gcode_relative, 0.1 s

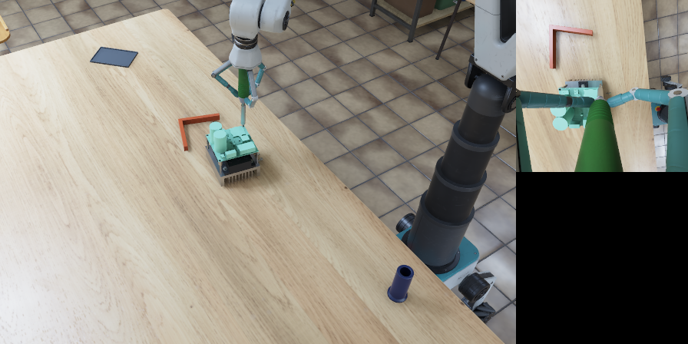R 471 -436 173, 0 -4 -100, -74 67 -3, 22, tips 0 -19 165, 14 7 165, -15 8 166. Base. Camera 1096 591 1141, -38 -58 -72, -84 54 1

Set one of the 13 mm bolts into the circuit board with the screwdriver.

G91 G1 X0.6 Y0.5 Z-2.1 A0.0 B0.0 C0.0 S6.9
